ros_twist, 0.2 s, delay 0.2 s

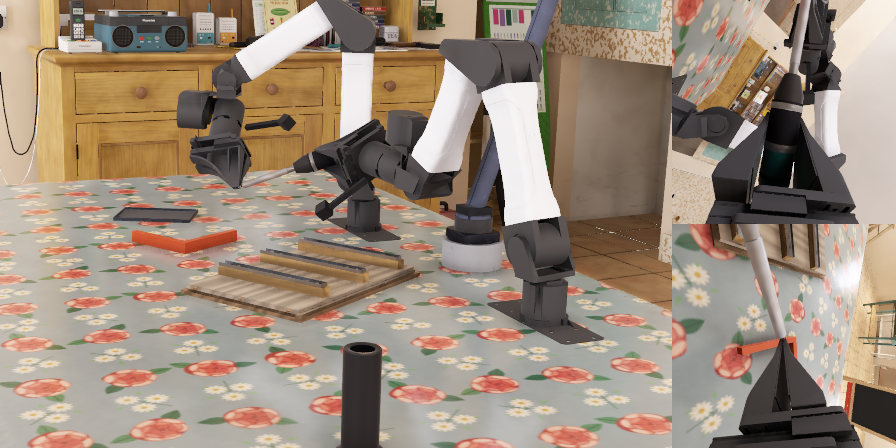R 320 -277 108, 38 67 -64, 52 41 75, 1. L 188 -198 158, 16 -98 9, 45 15 88, 34. Camera 938 1542 473, -40 -89 -22, -92 40 2

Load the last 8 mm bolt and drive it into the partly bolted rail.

right_twist: {linear: {x: 0.002, y: 0.001, z: 0.002}, angular: {x: 0.01, y: -0.01, z: 0.00}}
right_gripper: {position: 0.000}
left_twist: {linear: {x: 0.000, y: 0.000, z: 0.000}, angular: {x: 0.00, y: 0.00, z: 0.00}}
left_gripper: {position: 0.024}
